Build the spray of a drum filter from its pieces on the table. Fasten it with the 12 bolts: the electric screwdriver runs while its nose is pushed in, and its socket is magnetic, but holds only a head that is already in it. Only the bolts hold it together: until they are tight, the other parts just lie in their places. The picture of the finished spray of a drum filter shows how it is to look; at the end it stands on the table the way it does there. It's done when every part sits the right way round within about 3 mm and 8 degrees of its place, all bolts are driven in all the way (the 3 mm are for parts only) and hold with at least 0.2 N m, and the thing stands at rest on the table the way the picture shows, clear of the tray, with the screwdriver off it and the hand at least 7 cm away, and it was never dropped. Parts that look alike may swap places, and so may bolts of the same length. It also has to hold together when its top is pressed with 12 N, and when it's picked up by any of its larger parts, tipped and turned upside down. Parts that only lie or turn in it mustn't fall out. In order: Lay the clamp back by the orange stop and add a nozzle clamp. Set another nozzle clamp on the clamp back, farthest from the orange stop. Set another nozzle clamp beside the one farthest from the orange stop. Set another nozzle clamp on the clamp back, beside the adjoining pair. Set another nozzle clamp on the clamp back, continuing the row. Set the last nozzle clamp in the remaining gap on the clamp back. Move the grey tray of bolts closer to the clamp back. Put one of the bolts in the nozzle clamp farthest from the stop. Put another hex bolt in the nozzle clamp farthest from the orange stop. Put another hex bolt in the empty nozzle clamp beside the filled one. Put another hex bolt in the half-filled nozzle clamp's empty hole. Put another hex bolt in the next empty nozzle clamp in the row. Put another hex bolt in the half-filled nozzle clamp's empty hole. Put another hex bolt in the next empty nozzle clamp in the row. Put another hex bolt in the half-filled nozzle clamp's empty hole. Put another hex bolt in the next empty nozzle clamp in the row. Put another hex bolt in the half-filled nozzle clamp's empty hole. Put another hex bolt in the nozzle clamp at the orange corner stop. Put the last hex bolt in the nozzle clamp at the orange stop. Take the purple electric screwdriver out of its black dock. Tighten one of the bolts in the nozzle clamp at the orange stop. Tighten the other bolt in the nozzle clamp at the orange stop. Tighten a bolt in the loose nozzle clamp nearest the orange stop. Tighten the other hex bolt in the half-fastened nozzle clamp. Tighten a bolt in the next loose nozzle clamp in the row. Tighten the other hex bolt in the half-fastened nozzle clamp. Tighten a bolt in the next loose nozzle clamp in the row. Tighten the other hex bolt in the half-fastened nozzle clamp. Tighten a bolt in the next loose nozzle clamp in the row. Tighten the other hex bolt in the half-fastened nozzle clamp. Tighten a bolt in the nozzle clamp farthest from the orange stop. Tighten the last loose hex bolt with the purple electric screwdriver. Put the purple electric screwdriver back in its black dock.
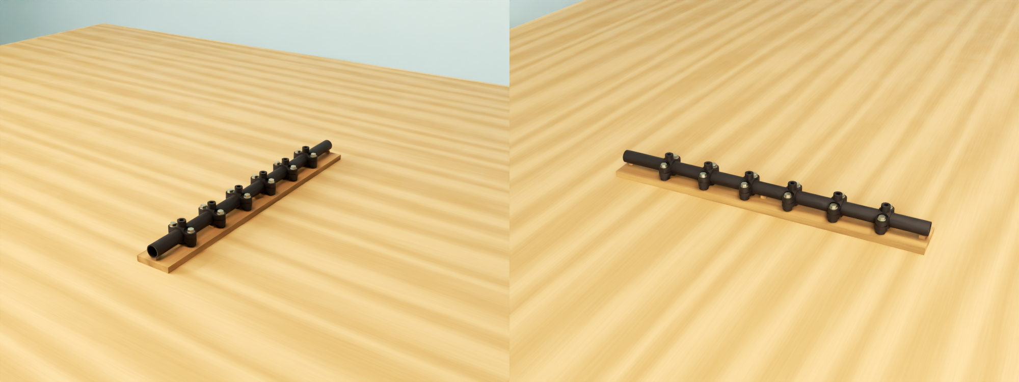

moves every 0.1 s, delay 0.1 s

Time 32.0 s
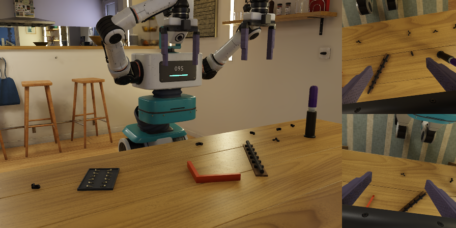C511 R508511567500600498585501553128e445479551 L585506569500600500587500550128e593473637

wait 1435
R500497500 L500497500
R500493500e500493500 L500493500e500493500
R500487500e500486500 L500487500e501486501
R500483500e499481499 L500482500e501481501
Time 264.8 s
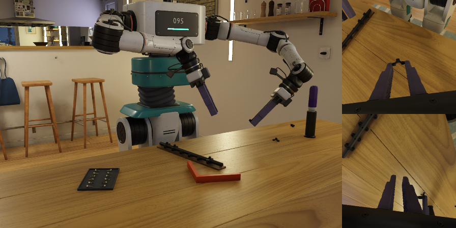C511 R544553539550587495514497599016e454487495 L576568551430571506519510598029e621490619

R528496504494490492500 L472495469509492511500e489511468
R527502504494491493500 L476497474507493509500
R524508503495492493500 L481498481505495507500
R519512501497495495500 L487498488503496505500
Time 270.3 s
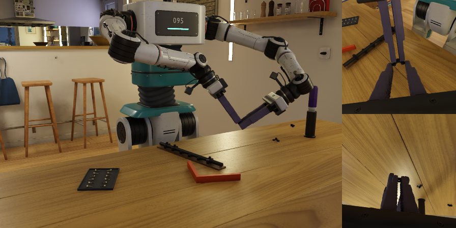C511 R562563540560580495500506600007e464494500 L565567540420559506508500600044e615495605

hold
L502498500
L505495499
R499499500 L512490501500500498500
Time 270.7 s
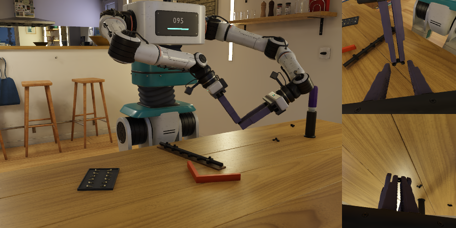C511 R562563540560580495500506600007e464494500 L567565540420559506508500600041e615495605

R494497499 L522485508500500496500
R488496497501502501500 L529483518500500493500
R479498494504506505500 L531488531500500491500
R472500492507509508500 L530495541500500489500e513478541
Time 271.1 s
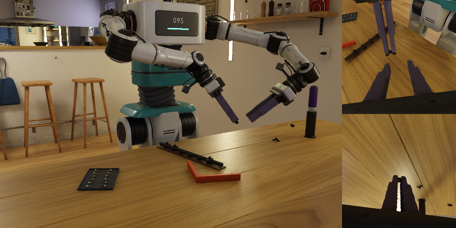C511 R556562539557582495504503600007e460493498 L578560548426567506507500600041e620488615

R469503491508511509500 L527500546500500489500
R468506490508513510500 L524503547500500489500
R469508489507514511500 L524505548500500490500
R470507489507513511500 L525505548500500490500
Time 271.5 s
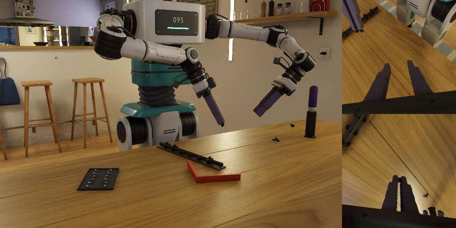C511 R542564535544590496523493597007e453491496 L590560568439579504507500600041e623480637

R469507489507513511500 L524505548501500489500
R469507489506514511500 L523505547501500489500
R469508490505515511500 L523505547500499489500
R469508490504515511500 L523505547500499489500
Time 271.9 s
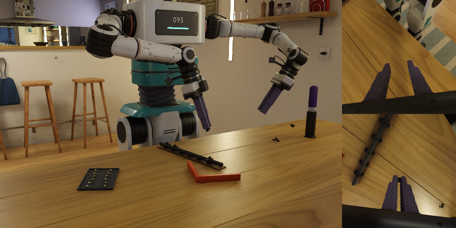C511 R528567530528596497545490589007e447490495 L600562589453588503505499600041e620476658

R469509490504514511500 L524505547500500489500
R470511490503514511500 L528506545501500489500
R472514490503515511500 L533507542501500489500
R475516491502514511500 L537508538500500489500e483496526
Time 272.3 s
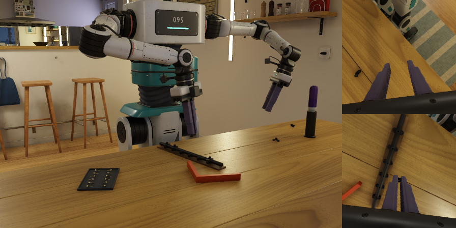C511 R513573526509600498568495574007e442490496 L615565611471596502504499600041e612471674

R481519494501512509500 L541509532500499489500
R488520497501509507500 L545510527500499489500
R495516498500505504500 L547512522500500489500
R499511499 L545516518500500489500
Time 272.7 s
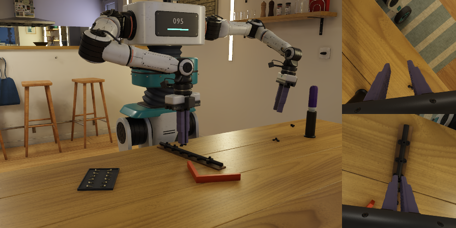C511 R509580525500600498576501565007e443494496 L635570623487599501503499600041e608470680

R500506500500500500500 L539520514500499489500
R500502500 L530523511500499491500
L519524507499500493500
L509523503499500495500
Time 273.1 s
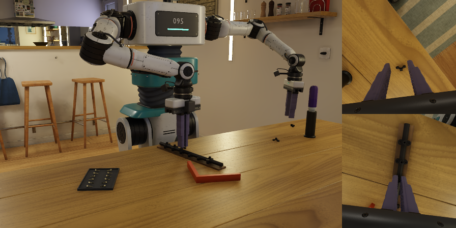C511 R508581525500600499576501565007e443495497 L646579627498600501503499600041e609471678

L503517500
L500511500
L500505500500500499500
hold
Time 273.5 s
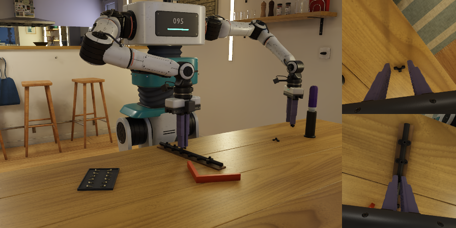C511 R509581525500600499576501566007e443495497 L647584627500600500502500600041e611472676

hold
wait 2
R500502500 L500502500
hold
hold
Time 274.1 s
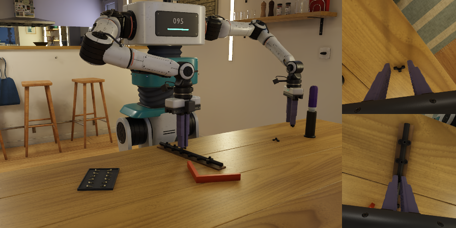C511 R508582525500600499576501566007e443495497 L647585627500600500502500600041e611472676

hold
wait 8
R500501500 L500503500
R500503500 L500506500
R500504500 L500508499
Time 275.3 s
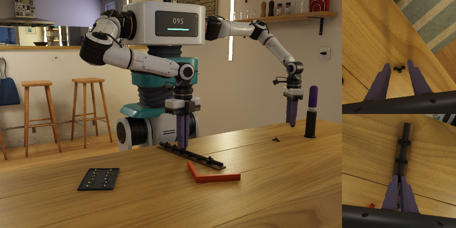C511 R509582525500600499576501566007e443495497 L647586627500600500502500600041e611472675

R500504500 L500508499
R500503500 L500505500
R500502500 L500502500501499500500
hold
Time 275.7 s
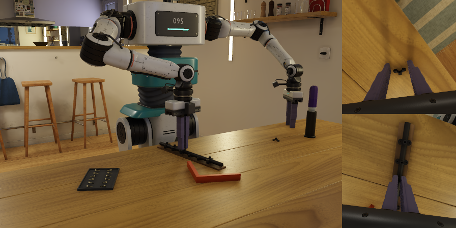C511 R509583524500600499575501566007e443496497 L647588627500600501502499600041e612473674

L500501499500500500500
L500500500
hold
hold
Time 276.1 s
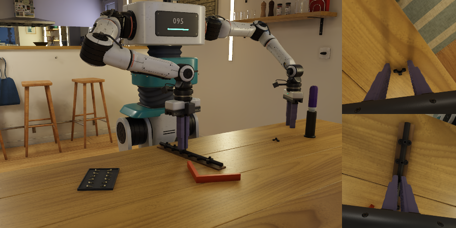C511 R509583524500600499575501566007e443496497 L647588627500600501502499600041e612473674

L500500500500500500460
hold
hold
hold
hold
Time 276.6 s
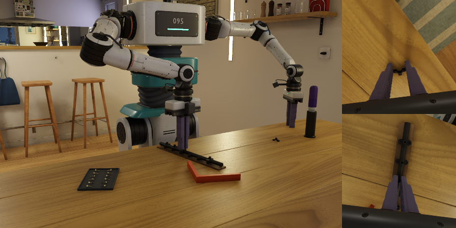C511 R509583524500600499575501566007e443496497 L647588627500600501502499600029e612473674

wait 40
R500502500500500500514
R500502500500500500508
hold
R500502500
hold
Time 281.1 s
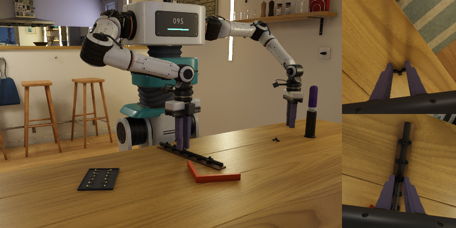C511 R509583524500600499575501566015e443496497 L647588627500600501502499600029e612473674

hold
R500499500 L500498500
R500496500 L500493500
R500491500500501500500 L498484498499502500500
R501486499502503499500 L494474493497506501500
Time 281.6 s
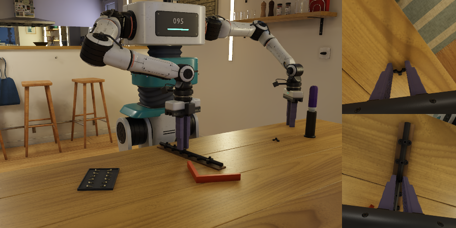C511 R509582525500600499576501565015e443495497 L647586627500600501502499600029e611472676

R504483498504505499500 L487471486496511501500
R506484497505507499500 L479477478494515502500
R508486497506509498504 L474485472493517502500
R510487497507510498500 L471491468493517501500
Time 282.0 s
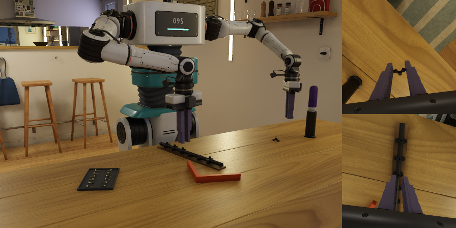C511 R510575524502600505581495558015e441492496 L640575619498600493520507598029e608469680

R511488496508510499500 L470494467493517501500
R512489495508510499500 L470496466492517500500
R513490495507509499497 L470497467492517500500
R514490495507509500500 L470497467492516500500
